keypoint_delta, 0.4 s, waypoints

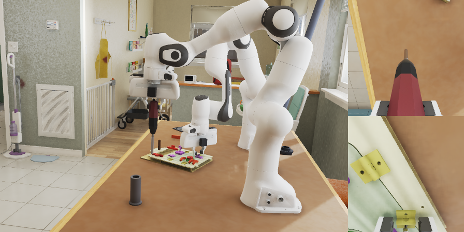R 147 550 1673, 0 100 0, 89 0 46, 28. L -70 262 1363, 0 100 0, 99 0 -16, 34. Camera 590, 1 22 98, 100 -4 0

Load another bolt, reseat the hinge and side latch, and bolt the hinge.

R500502499 L500499501466499504533500493
